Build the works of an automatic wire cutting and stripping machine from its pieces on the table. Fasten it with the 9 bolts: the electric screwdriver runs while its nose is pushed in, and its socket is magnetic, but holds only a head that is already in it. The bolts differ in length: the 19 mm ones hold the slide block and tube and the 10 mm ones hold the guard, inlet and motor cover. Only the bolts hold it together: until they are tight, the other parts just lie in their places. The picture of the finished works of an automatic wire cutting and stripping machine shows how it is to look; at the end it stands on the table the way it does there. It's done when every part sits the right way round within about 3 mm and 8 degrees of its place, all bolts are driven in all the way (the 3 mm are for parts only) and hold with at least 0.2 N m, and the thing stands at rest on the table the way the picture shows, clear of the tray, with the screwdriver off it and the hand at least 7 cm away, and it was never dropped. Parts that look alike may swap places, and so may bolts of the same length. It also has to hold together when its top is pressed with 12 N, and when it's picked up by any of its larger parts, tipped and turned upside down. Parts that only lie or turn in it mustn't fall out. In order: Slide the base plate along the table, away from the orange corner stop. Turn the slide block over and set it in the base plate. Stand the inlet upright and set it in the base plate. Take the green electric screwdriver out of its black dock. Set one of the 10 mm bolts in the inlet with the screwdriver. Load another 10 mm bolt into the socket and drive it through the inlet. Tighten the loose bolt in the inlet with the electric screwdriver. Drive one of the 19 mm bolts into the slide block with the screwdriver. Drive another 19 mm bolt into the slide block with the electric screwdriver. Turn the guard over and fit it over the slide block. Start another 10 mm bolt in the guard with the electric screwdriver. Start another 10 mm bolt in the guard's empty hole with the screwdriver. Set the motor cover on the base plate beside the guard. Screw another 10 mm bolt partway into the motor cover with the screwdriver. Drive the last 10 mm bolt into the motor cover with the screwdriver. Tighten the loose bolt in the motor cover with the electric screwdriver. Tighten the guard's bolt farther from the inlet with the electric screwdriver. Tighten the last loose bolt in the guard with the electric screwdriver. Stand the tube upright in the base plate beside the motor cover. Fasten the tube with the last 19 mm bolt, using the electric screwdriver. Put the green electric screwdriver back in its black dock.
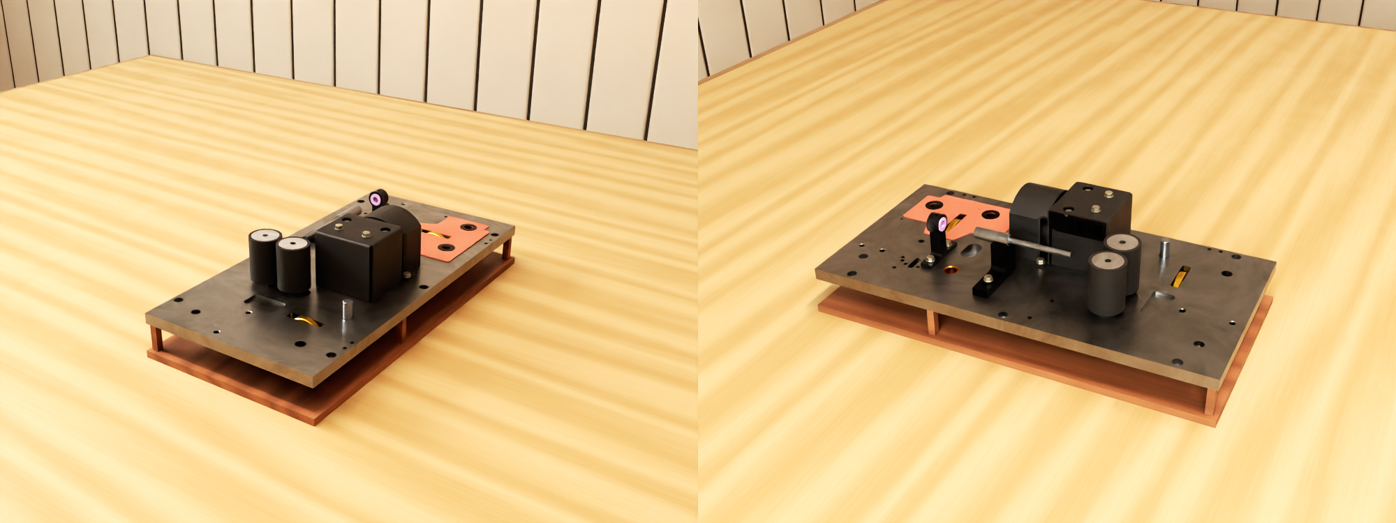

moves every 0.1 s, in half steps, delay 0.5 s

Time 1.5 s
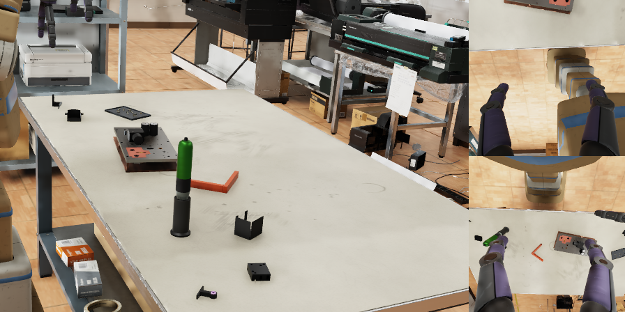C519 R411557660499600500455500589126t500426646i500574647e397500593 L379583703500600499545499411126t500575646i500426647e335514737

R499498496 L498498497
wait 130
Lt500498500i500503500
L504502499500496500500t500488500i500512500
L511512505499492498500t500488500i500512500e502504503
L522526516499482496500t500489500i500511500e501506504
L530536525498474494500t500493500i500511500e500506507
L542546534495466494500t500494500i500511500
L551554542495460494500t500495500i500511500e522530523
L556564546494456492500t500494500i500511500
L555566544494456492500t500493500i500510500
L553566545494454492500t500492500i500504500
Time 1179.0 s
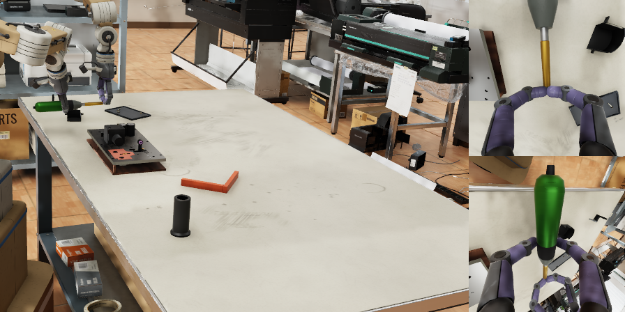C519 R370650780497583555457449575027t500478645i500521646e372585688 L401653798500600501451499587000t500507629i500494630e372560837

hold
Ri500461479
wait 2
Lt500497498i500504498
Lt500498499i500502499
Lt500501500i500499500
Lt500503500i500497500
Lt500505500i500495500
Lt500508501i500493500
Lt500508501
Li500496501
Lt500501500
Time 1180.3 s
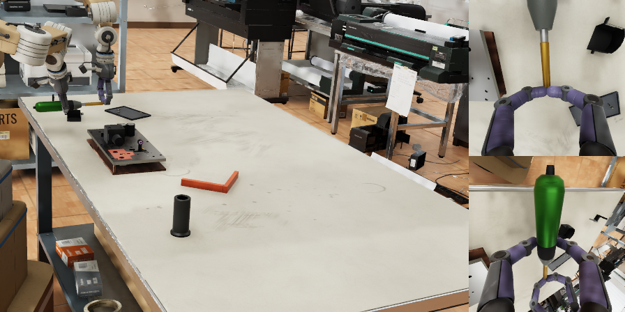C519 R370650780497583555457449575027t500478645i500521646e372585688 L400653798500600501451499587000t500507629i500493630e372560837

L500496500t500499500
L501496502i500499500
R495496496 L509496506t500499500
R490496493 L517494510
R485496489 L521496512
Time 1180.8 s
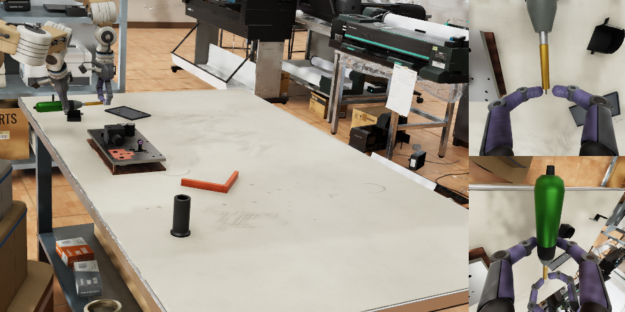C519 R371650780497583555457449575027t500478645i500521646e372585688 L400653798499600501451499587014t500517630i500486630e372560837

R480494490 L522498513
R484494492 L514500509
L505498504
hold
hold
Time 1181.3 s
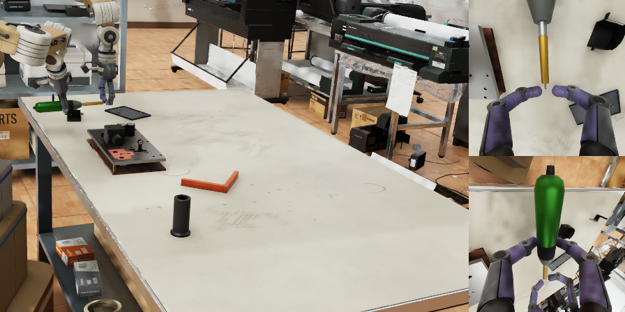C519 R370650780497583555457449575027t500478645i500521646e372586688 L402652799499600501451499587014t500516630i500485631e372560837

hold
hold
hold
hold
hold
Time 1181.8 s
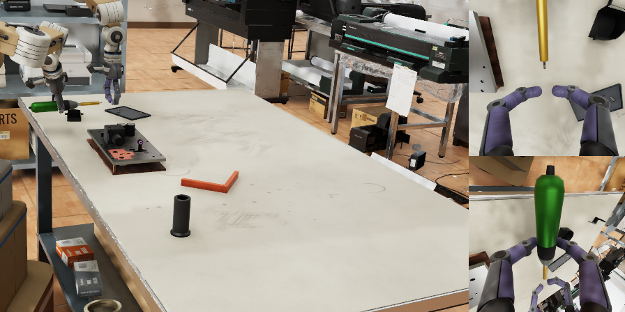C519 R367650779497583555457449575027t500478645i500521646e371586686 L406653801499600501451499587014t500516630i500485631e372560836

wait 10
R498496497
R497492490501504502500
R496488481504510505500
R496480471504520509500
R497472462508530514500
R499464451510540517500e496502434
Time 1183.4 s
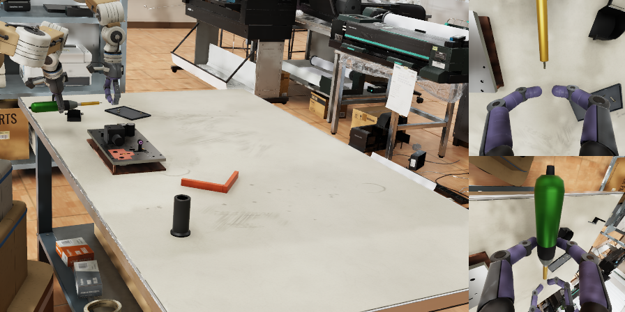C519 R367650779497583555457449575027t500478645i500521646e371586686 L406653801500600501451499587014t500516630i500485631e372560836

R499462444514544519500 Lt500505500i500495500
R502460442517546523500 L497494492496494498500t500516501i500484500
R506462444518546524500 L497490485488486494500t500516502i500484500
R511464450519544526500 L496482474479472491500
R515466457520544525500 L494476462467460489500e482506557
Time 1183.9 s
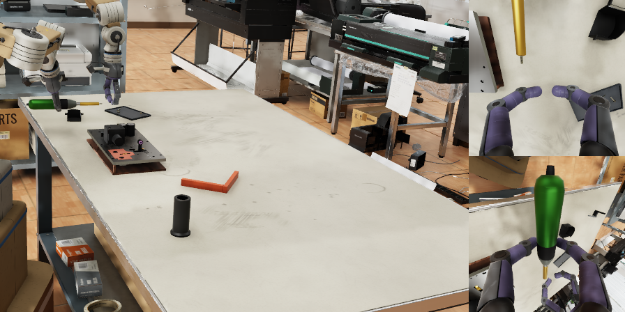C519 R367647773500581558471444578027t500478645i500521646e371587679 L406653801500600501451499587014t500516630i500485631e372560836

R519468461520544525500e474506437 L497472448456450487500
R523468463522544523500 L497470438446444487500t500500499
R525468470522542523500 L498470437440444492500t500499498
R525472470523542525500 L498474437436442497500
R527468473525544524500 L498470437432444502500t500500499
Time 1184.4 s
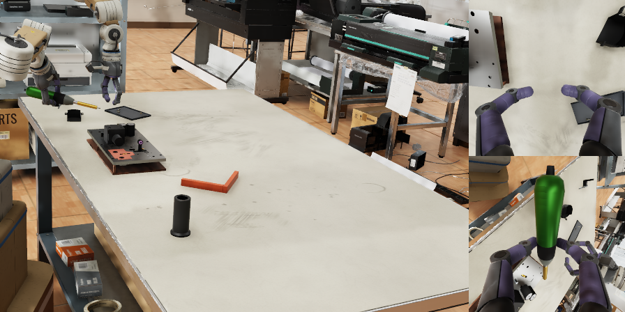C519 R369638760510573567515432572027t500478645i500521646e367589659 L406651798504600493443508582044t500531632i500470631e371561841

R528470474525542524500 L497466438432450505500
R531472478527542523500 L500464438430454509500
R532472479525540521500 L501464437428460513500
R533474481528542522500 L502466434423464517500e465578510
R536474481530542520500 L500466436423468519500
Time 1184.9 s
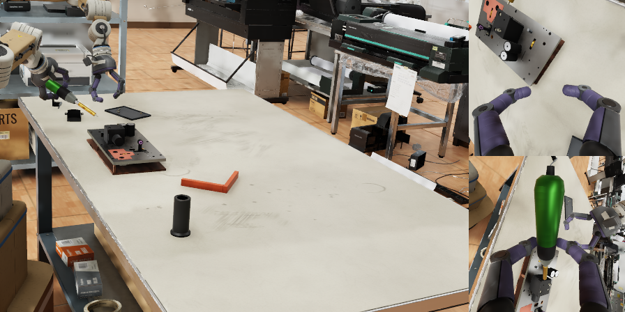C519 R376630751523563574554428544027t500478645i500521646e360591645 L406645782524587457415540534047t500532630i500468631e364569859

R537478483529542519500 L500472443429474518500
R539476486529542519500 L499476448437480516500
R537476490530540518500e487518499 L499482461451488511500
R537474490533542518500 L499488471466492508500
R539476489533542515500 L499492486482496503500
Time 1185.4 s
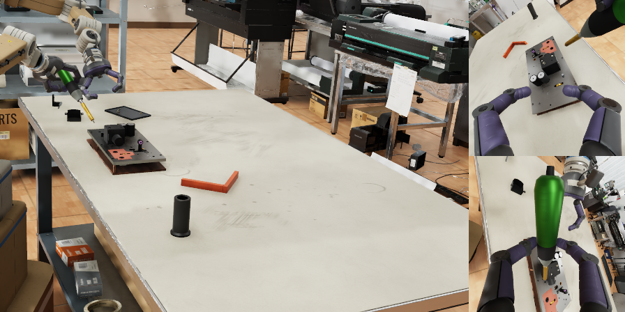C519 R385623745539552576578437503027t500478645i500521646e353594637 L407635765541553426409533474047t500532630i500468631e354587866

R541476492535540514500t500528487
R543476491537540513500 L497498500
R543476491535538511500
R543480491534536510500e486548532
R540484493533534508500
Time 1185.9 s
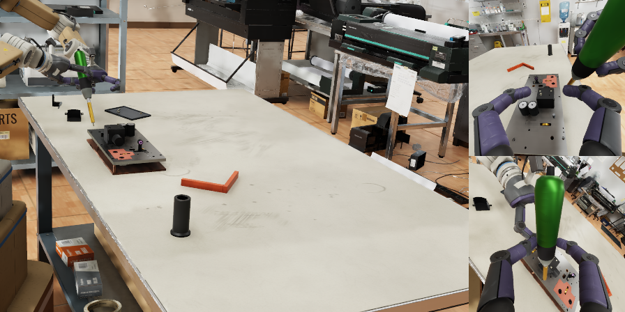C519 R396618742558542570580456459027t500478645i500521646e349599636 L408629753548520415413502451047t500532630i500468631e349603862

R532490494526528506500
R524496495520520503500
R515502497513512501500
R507506500507506500500
hold
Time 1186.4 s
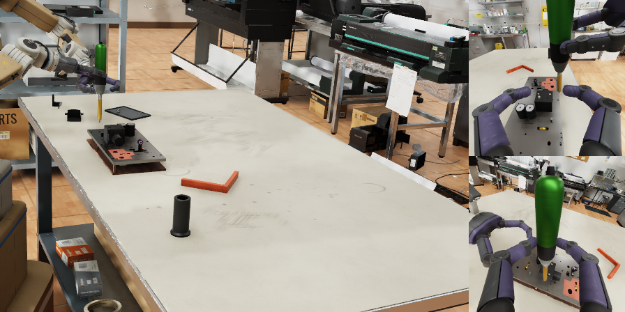C519 R409613739576530558563485424027t500478645i500521646e345610642 L408629752549518415413500451047t500532630i500468631e349604861

hold
hold
R497496500
hold
hold
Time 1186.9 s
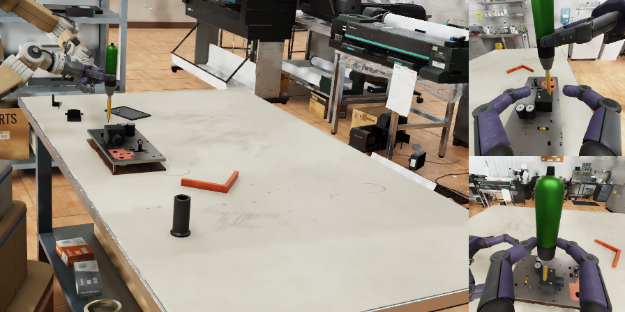C519 R415613738584525549551500414027t500478645i500521646e341618649 L408629752549518415413500451047t500532630i500468631e349604861

hold
hold
hold
hold
hold
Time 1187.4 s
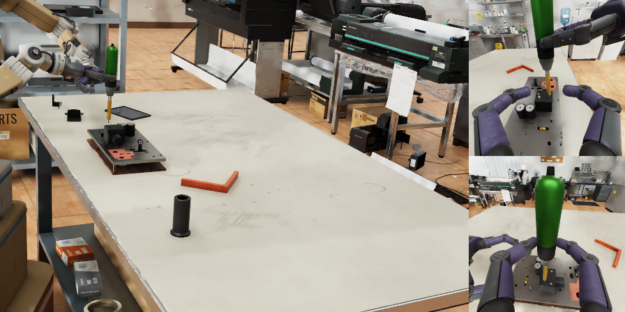C519 R415614738584524549551500414027t500478645i500521646e341618649 L408629752549518415413500451047t500532630i500468631e349604861

hold
hold
hold
hold
hold
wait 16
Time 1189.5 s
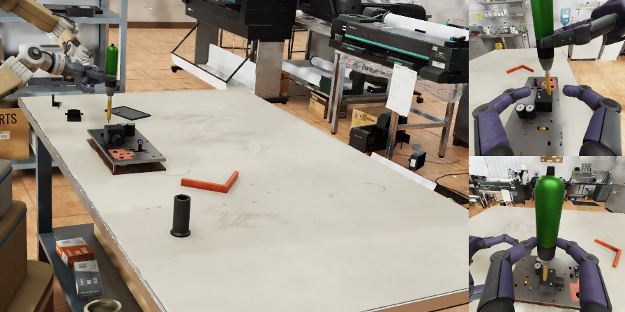C519 R415614738584524549551500414027t500478645i500521646e341618649 L408629752549518415413500451047t500532630i500468631e349604861

hold
hold
hold
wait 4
R496498501500500497500
R494500502
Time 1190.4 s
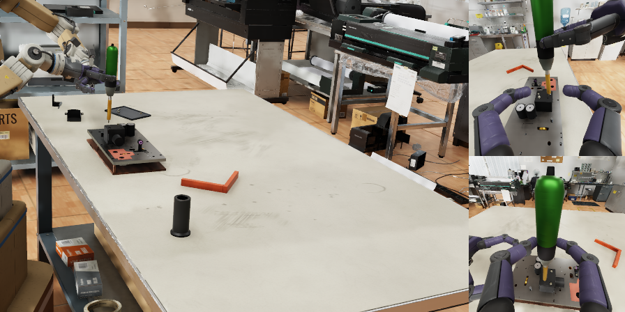C519 R415614738584524549551500414027t500478645i500521646e341618649 L408629752549518415413500451047t500532630i500468631e349604861

R494504502500502497500
R496508501501502494500
hold
R497500500i500461478
hold
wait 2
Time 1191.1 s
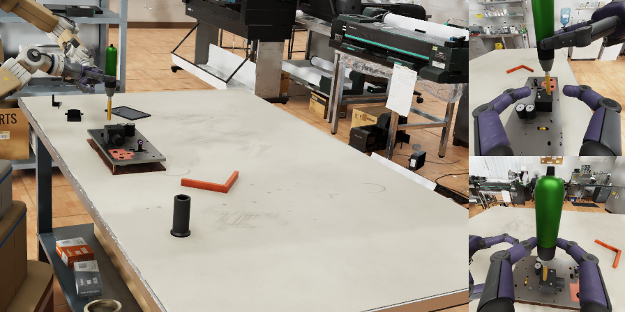C519 R415614738584523549550500414027t500478645i500521646e340620650 L408629752549518415413500451047t500532630i500468631e349604861

hold
hold
hold
hold
hold
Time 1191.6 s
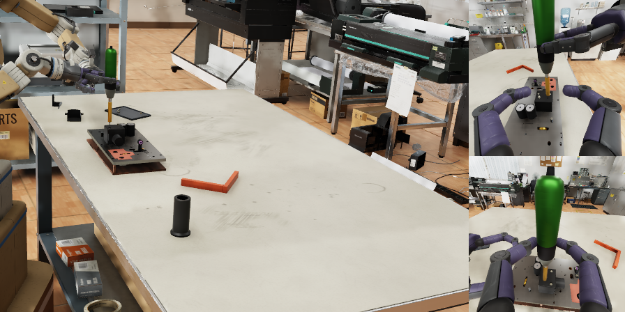C519 R415615738585521549550499413027t500478645i500521646e338621650 L408629752549518415413500451047t500532630i500468631e349604861

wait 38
R497498500
hold
R499500498
hold
hold
R497498500
hold
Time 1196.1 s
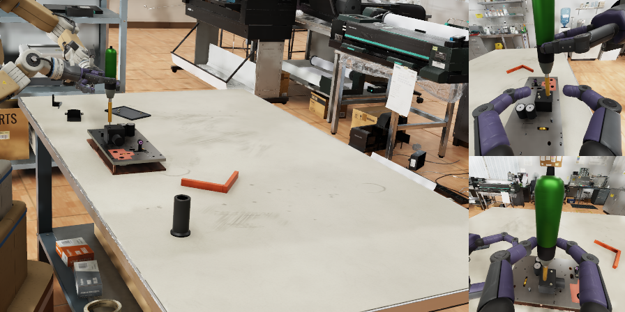C519 R415616738585521549550499413027t500478645i500521646e338621650 L408629752549518415413500451047t500532630i500468631e349604861

R497500500
R497500500
R497502500
R497496500
hold
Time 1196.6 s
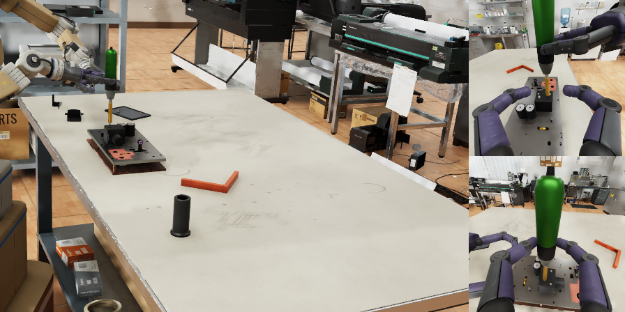C519 R415616738585521549550499413027t500478645i500521646e338621650 L408629752549518415413500451047t500532630i500468631e349604861

hold
hold
hold
hold
hold
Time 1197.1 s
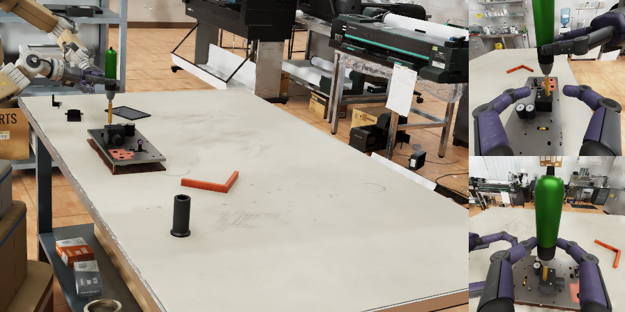C519 R415616738585521549550499413027t500478645i500521646e338621650 L408629752549518415413500451047t500532630i500468631e349604861

Ri500460478
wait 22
R498494501
R498492501
hold
R496494501
hold
R496498501
R496500501
hold
R497500500
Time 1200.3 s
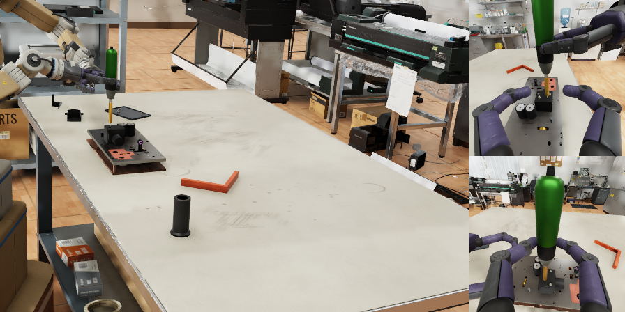C519 R415616738585521549550499413027t500478645i500521646e338621650 L408629752549518415413500451047t500532630i500468631e349604861

hold
R498500501
hold
hold
R497496500
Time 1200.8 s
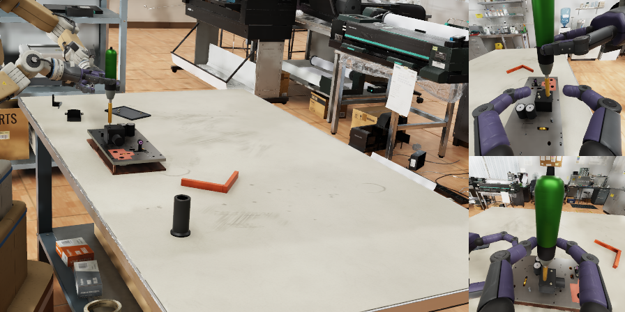C519 R415616738585521549550499413027t500478645i500521646e338622651 L408629752549518415413500451047t500532630i500468631e349604861

R497498500
R497500500
hold
R497498500
R496498501
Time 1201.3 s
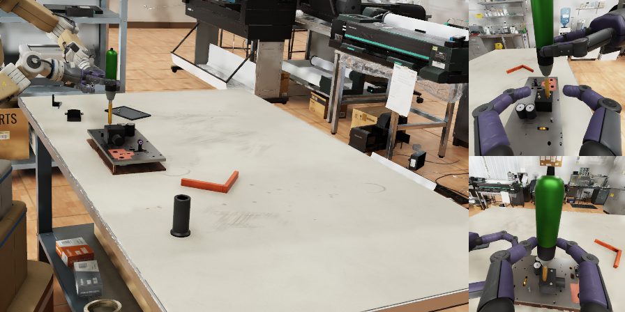C519 R415617738585521549550499413027t500478645i500521646e338622651 L408629752549518415413500451047t500532630i500468631e349604861

R496500501
hold
R497500500
hold
R497496500
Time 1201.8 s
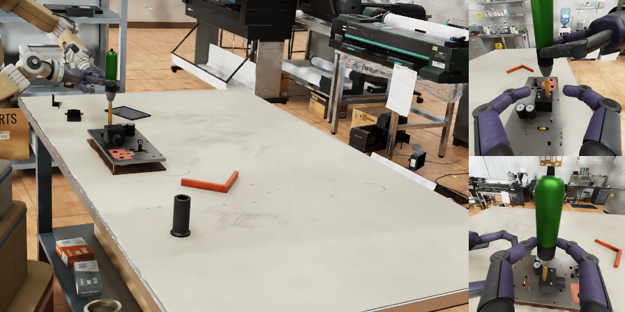C519 R415617738585521549550499413027t500478645i500521646e338622651 L408629752549518415413500451047t500532630i500468631e349604861

hold
hold
hold
hold
hold
hold
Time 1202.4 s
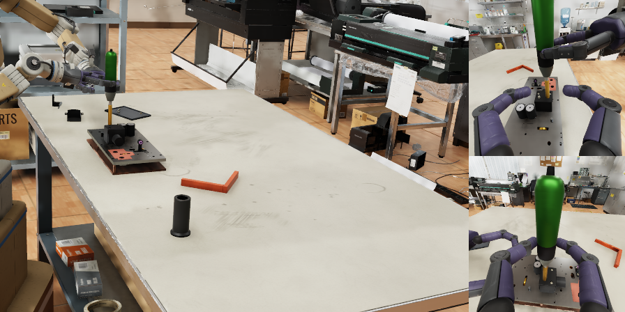C519 R415618738585521549550499413027t500478645i500521646e337622651 L408629752549518415413500451047t500532630i500468631e349604861

hold
hold
hold
hold
Rt500528488
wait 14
R497498500
R499502498
R499504498
R497506500
R496508501
hold
R497506500
R499506498
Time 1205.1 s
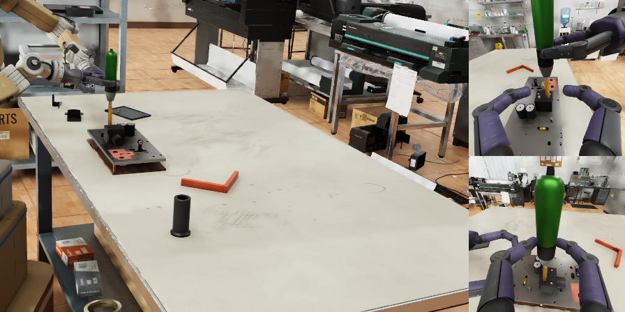C519 R415618738585521549550499413027t500478645i500521646e337622651 L408629752549518415413500451047t500532630i500468631e349604861

hold
hold
hold
hold
hold
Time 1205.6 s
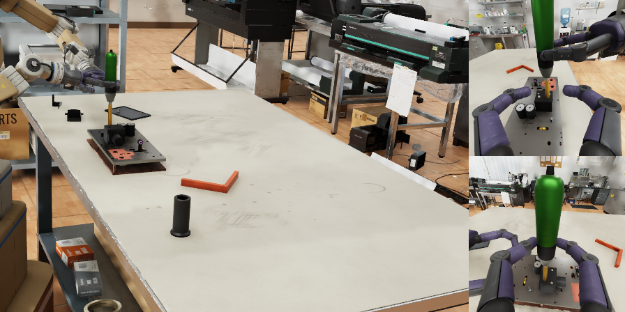C519 R415618738585521549550499413027t500478645i500521646e337623651 L408629752549518415413500451047t500532630i500468631e349604861

hold
hold
hold
hold
R497502500
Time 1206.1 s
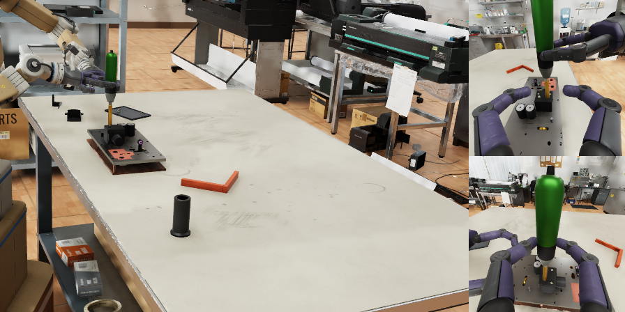C519 R415619738585521549550499413027t500478645i500521646e337623651 L408629752549518415413500451047t500532630i500468631e349604861

hold
hold
hold
hold
hold
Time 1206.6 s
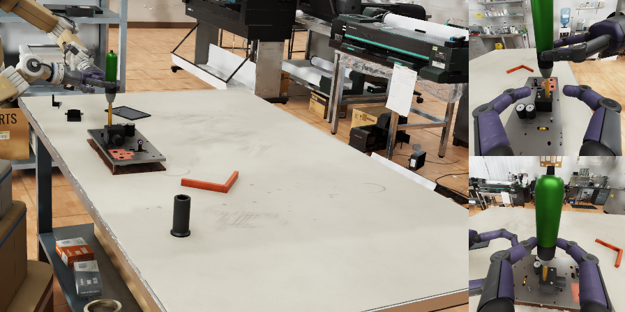C519 R415619738585521549550499413027t500478645i500521646e337623651 L408629752549518415413500451047t500532630i500468631e349604861

hold
hold
hold
hold
hold
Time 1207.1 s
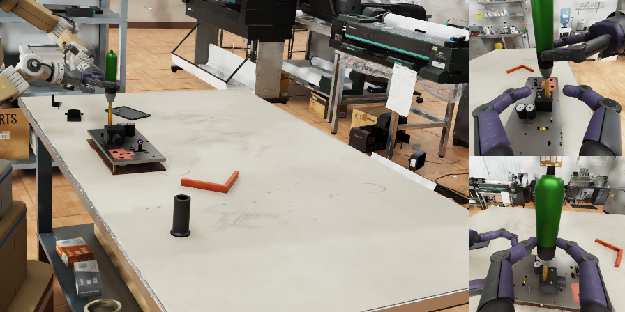C519 R415619738585521549550499413027t500478645i500521646e337623651 L408629752549518415413500451047t500532630i500468631e349604861

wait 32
Lt500501501i500500501
Lt500506507i500493507
Lt500517514i500479515
Lt500531515i500468515
Lt500531510i500466509
Lt500522503i500478502
Lt500513499
hold
Li500499500
hold
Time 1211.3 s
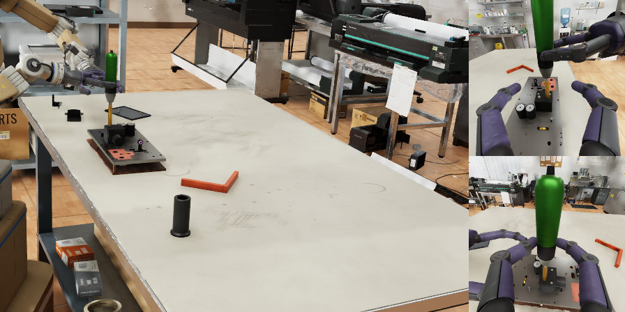C519 R415619738585521549550499413027t500478645i500521646e337623651 L408629752549518415413500451097t500556646i500442646e349604861

hold
hold
hold
hold
hold
